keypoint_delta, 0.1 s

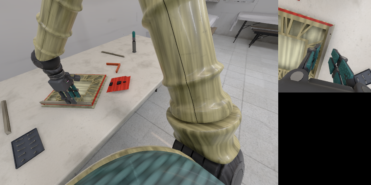R -367 425 383, 0 100 0, -5 0 -100, 38. Base. Head -37 45. Camera 1264, 0 71 71, 100 0 0

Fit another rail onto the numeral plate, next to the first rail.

R468483491504500496497500505
